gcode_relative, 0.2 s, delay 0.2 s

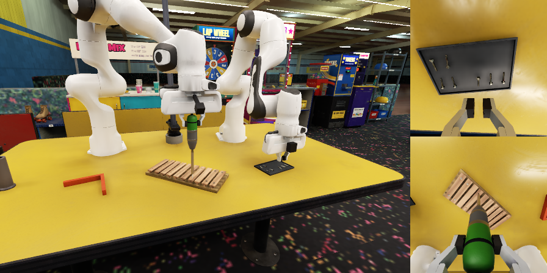R 499 -12 236, -2 0 -100, 0 -100 0, 36. L 496 383 55, 0 1 -100, -10 100 1, 12. Camera 1155 -174 401, -91 29 -30, 30 95 1

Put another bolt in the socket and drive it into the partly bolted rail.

T1 G91 G1 X-1.0 Y-0.2 Z-3.7 A0.0 B0.0 C0.0 S0.1
